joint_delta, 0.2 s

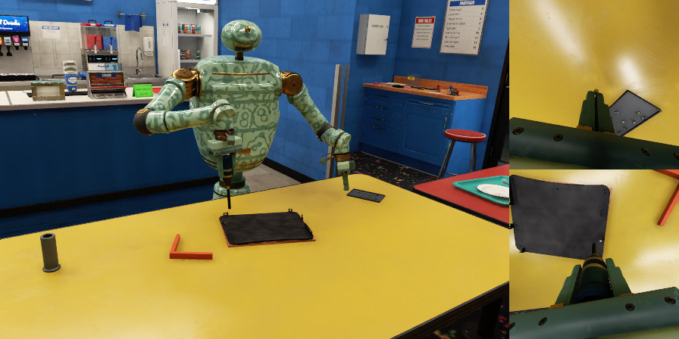R joints 69 41 -64 106 113 -120 89, 473 -183 208, 5 7 -100, 18 -98 -6, 36. L joints 4 42 -9 115 70 -119 117, 381 386 62, 14 16 -98, -82 57 -3, 2. Torso joints 350. Base. Camera 1794 -624 661, -88 36 -30, 37 93 3

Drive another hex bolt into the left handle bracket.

R434551580570457602443464 L562453444494548428586499
